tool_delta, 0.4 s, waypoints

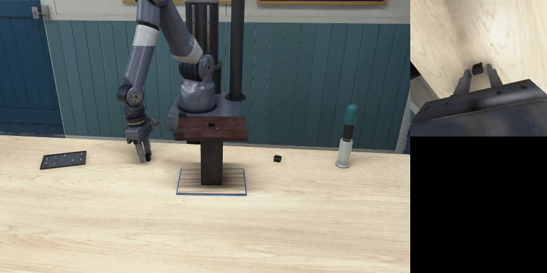R -213 631 1172, 15 99 -3, -27 1 -96, 38. Base. Camera 649, 0 43 90, 100 1 0

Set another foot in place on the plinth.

R494501498501556492500 B500500500
